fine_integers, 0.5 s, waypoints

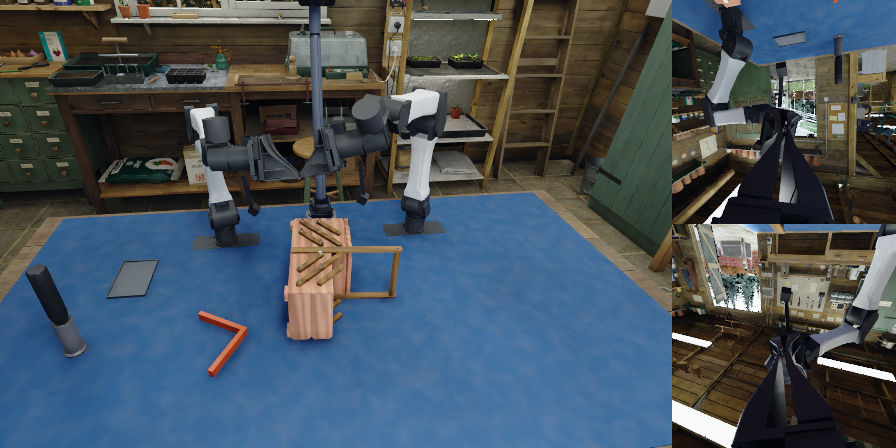R 273 -95 322, 28 95 12, -92 30 -25, 9. L 280 -70 328, -23 -93 -29, 92 -31 25, 6. Camera 1113 -134 744, -82 14 -55, 15 99 2
27252,-9457,32153,-10516,10798,8372,895,27957,-6960,32800,17287,10150,-10414,591

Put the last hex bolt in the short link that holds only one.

27241,-12827,31105,-10288,10977,8059,897,28903,-5415,31611,17380,10814,-10118,0
